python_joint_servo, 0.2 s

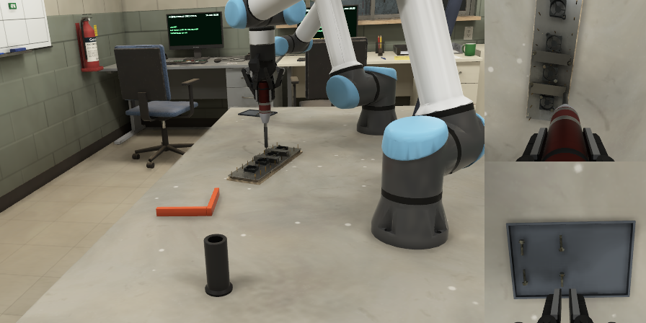R joints -47 22 110 132 91 67, 535 -731 57, 0 -1 -100, 92 -40 0, 8. L joints 41 19 90 108 90 -59, 427 -85 203, 0 -1 -100, 98 -17 0, 36. Camera 209 1367 463, 19 -93 -31, -98 -18 -5
right.servo_j([-0.814, 0.382, 1.919, 2.309, 1.583, 1.170])
right.gripper.move(0.008)
left.servo_j([0.724, 0.327, 1.562, 1.892, 1.564, -1.023])
left.gripper.move(0.036)

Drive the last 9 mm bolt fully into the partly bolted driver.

right.servo_j([-0.816, 0.381, 1.928, 2.317, 1.583, 1.168])
left.gripper.move(0.027)
